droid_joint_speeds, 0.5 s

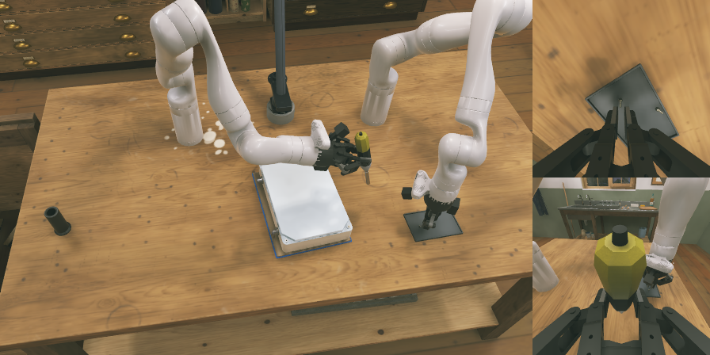R joints 12 41 -19 110 -93 51 -30, 420 140 236, -7 94 -34, 100 8 1, 32. L joints -18 45 -27 100 31 42 95, 536 345 42, 1 2 -100, -87 50 0, 9. Camera 1148 -214 1131, -61 8 -79, 14 99 0

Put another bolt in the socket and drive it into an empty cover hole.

[0.00, 0.00, 0.00, 0.00, 0.00, 0.00, 0.00, 1.00, 0.04, 0.04, 0.04, 0.01, 0.04, -0.05, -0.04, 0.89]
